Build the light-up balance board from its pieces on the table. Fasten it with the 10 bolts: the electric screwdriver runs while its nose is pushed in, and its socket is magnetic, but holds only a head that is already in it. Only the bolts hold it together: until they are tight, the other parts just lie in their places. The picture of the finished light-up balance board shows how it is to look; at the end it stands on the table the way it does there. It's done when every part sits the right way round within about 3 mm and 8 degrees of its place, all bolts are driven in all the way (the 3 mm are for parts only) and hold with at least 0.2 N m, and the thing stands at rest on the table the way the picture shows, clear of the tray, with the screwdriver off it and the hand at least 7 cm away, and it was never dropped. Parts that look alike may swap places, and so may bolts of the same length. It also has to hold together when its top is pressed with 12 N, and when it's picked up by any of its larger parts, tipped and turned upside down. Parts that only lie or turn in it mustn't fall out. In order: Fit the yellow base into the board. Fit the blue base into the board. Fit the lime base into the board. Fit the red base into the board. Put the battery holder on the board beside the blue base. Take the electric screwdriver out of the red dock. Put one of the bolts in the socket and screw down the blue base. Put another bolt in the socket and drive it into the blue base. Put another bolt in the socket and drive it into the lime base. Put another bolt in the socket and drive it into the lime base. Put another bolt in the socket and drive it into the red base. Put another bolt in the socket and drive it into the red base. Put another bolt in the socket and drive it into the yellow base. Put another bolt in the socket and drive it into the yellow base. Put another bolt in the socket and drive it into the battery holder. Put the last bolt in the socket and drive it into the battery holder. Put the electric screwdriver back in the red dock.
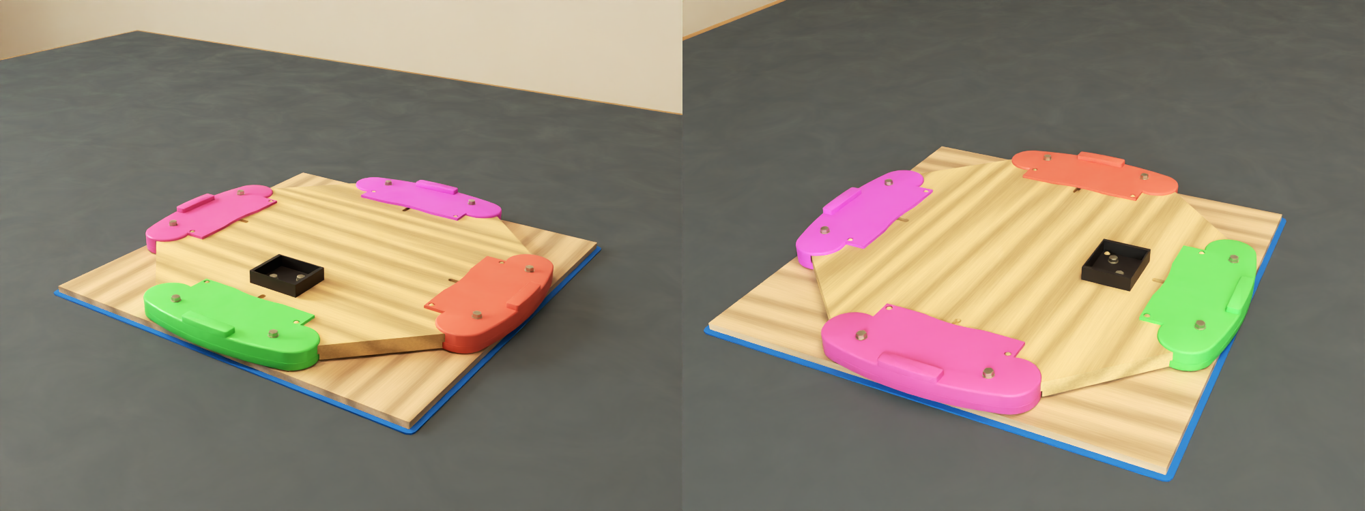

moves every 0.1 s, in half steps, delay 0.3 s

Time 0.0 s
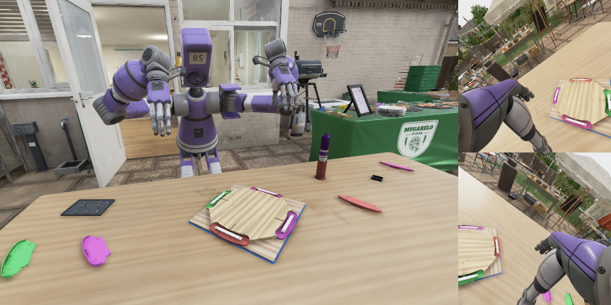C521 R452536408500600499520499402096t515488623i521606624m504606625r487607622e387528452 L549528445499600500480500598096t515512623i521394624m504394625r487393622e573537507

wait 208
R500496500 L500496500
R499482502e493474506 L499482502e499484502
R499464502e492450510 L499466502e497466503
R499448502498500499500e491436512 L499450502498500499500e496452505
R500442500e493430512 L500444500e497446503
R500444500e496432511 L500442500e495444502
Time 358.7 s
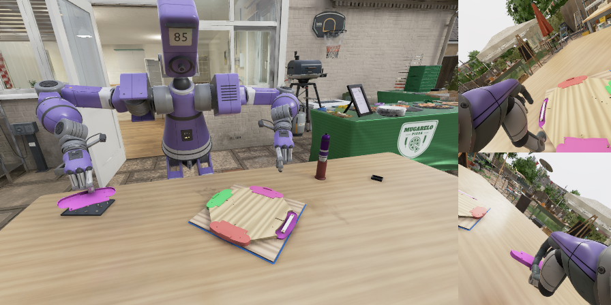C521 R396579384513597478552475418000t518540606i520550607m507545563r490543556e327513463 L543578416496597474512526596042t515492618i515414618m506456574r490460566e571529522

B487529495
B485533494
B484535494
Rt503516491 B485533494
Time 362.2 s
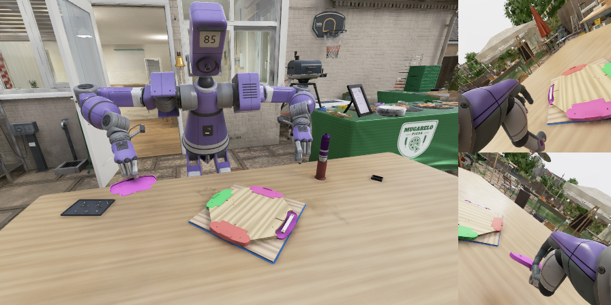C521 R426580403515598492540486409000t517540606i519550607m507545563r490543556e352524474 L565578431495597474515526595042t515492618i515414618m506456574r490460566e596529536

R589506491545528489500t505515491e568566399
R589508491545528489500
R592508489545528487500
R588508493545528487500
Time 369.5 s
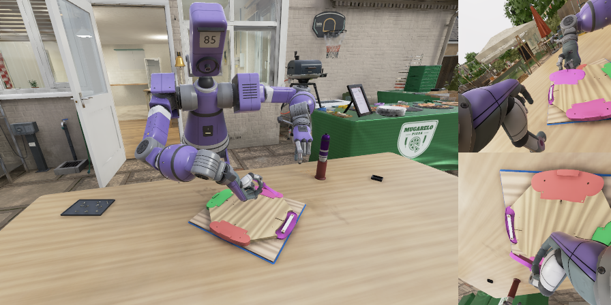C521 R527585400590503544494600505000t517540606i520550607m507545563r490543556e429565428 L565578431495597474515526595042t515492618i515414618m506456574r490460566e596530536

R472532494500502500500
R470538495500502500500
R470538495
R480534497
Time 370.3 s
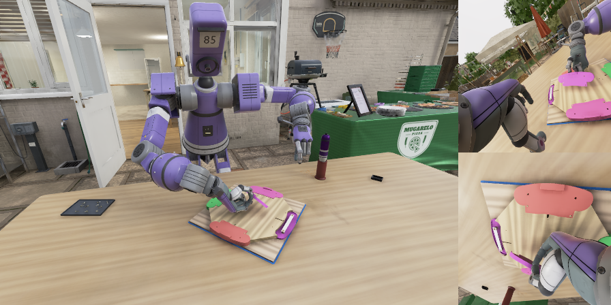C521 R518596399590503544494600506000t517540606i520550607m507545563r490543556e424570431 L565578431495597474515526595042t515492618i515414618m506456574r490460566e596530536

hold
hold
hold
hold
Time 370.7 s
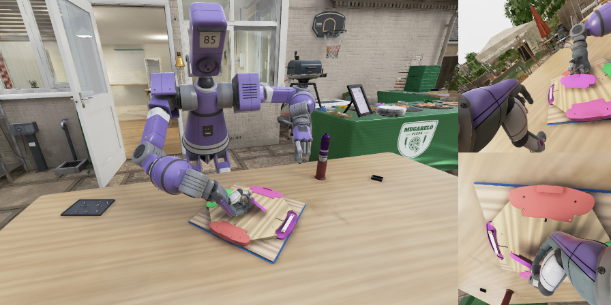C521 R518598399590503544494600505000t517540607i520550607m507545563r490543556e424570431 L565578431495596474515526595042t515492618i515414618m506456574r490460566e596530536

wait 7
Rt506515492
R500510500t505512494i503487488
R500512500t505510495i503489490
Rt504508496i502491492
Ri502493493
R500510500503500499500t504507497i502494494
Rt503507497
Ri501495494
R500508500
R500508500i501496495
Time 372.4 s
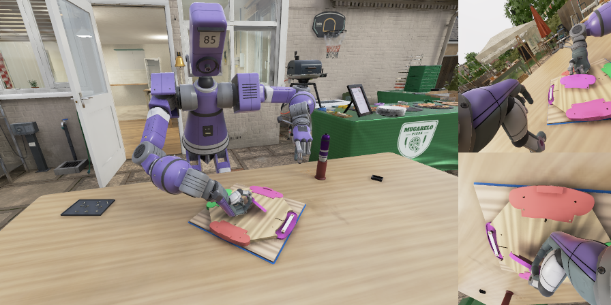C521 R518599398590504543493600505000t518538607i520548607m507545563r490543556e424570431 L565578431495596474515526595042t515492618i515414618m506456574r490460566e596530536

Rt502506497i500496495
hold
hold
hold
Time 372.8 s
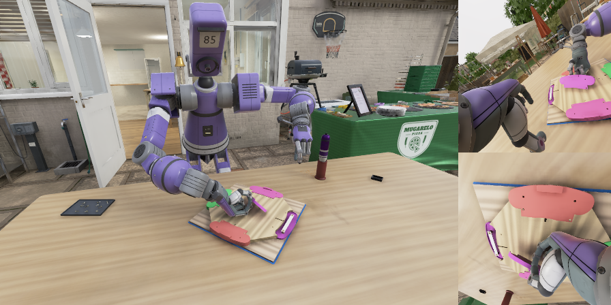C521 R518599399590504543493600506000t519538607i522548607m507545563r490543556e424570431 L565578431495596474515526595042t515492618i515414618m506456574r490460566e596530536

Ri501496496e511518515
hold
hold
hold
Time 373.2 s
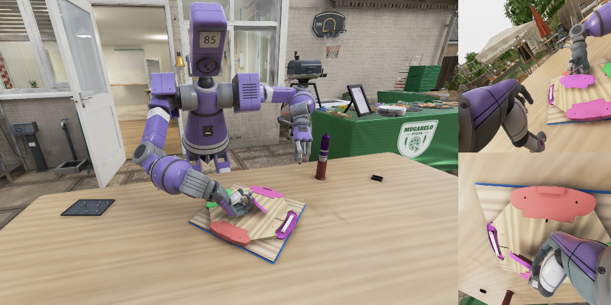C521 R518599398590504544494600505000t518538606i520548607m507545563r490543556e425571432 L565578431495597474515526595042t515492618i515414618m506456574r490460566e596529536

Rt502506498
R499508502t501505498i500499497
Rt501504499i500500499
R497508501500500504500t501503499m500500502r500499502
R493508502496500511500i500501499m500500503r500499503
R492508499496500511500t501502499m500499504r500499503
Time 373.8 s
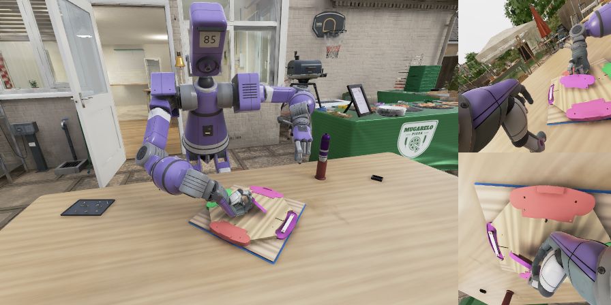C521 R518599398590504544493600505000t518538607i520549607m507545563r490543556e426572433 L565578431495597474515526595042t515492618i515414618m506456574r490460566e596529536

R494506498m499499504r500499503
Ri500501500m499500504r500499503
Rr500499503
Rm500500502
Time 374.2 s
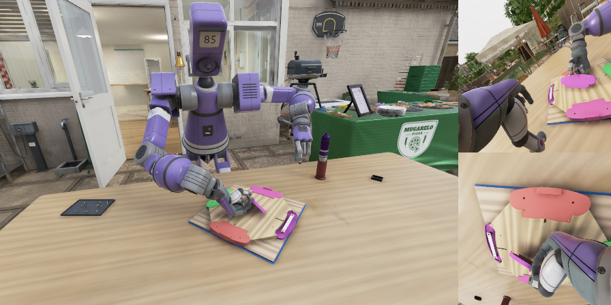C521 R518599398589510544488599502000t518538606i520549607m507544567r490542559e426570432 L565578431495597474515526595042t515492618i515414618m506456574r490460566e596529536

Rm500500502r500500502e505510508
hold
hold
Rm500500501
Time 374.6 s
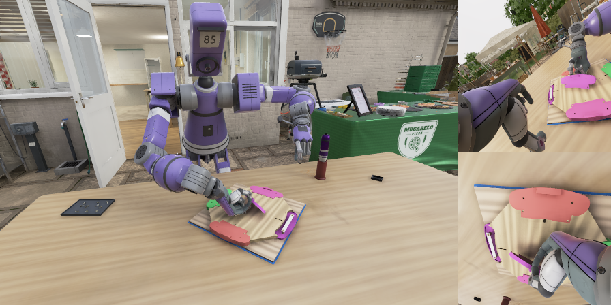C521 R518599398589510544487599503000t518538606i520549607m506543570r490541562e426571432 L565578431495596474515526595042t515492618i515414618m506456574r490460566e596529536

hold
Rm500500501
Rr500499501
hold
Rt500501499
R500504500499500502500t500501500r500501500
R502502501497500503500t500499500r500501499
R506500502492500505500
R507496503486500508500
